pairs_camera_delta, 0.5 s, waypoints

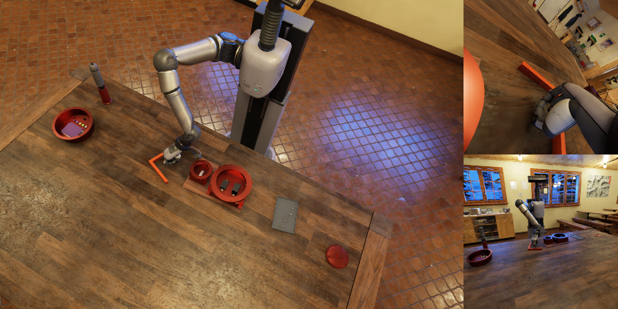R -266 40 1308, -13 52 84, -92 25 -30, 0, tips 15 34 90, 16 45 91, 5 38 54, -9 36 48. Base. Camera 1168, 10 -51 -85

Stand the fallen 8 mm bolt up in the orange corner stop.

position x=+2 y=-10 z=-15 rotation rx=+0.0 ry=+0.0 rz=+0.1 grip=+1 thumb thumb_x=+0 thumb_y=+2 thumb_z=-1 index index_x=+0 index_y=-2 index_z=-1 middle middle_x=+0 middle_y=-1 middle_z=+3 ring ring_x=+0 ring_y=+0 ring_z=+2 | base forward=+0 left=+0 turn_left=+0.0
